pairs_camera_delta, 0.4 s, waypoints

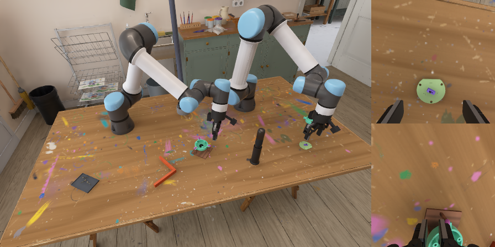R 158 63 1112, -7 90 43, -33 39 -86, 16. L 649 59 1061, 5 78 62, -92 27 -27, 76. Camera 853, -6 -77 -63

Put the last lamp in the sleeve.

R: position x=+6 y=-11 z=+13 | L: position x=+0 y=+0 z=+0
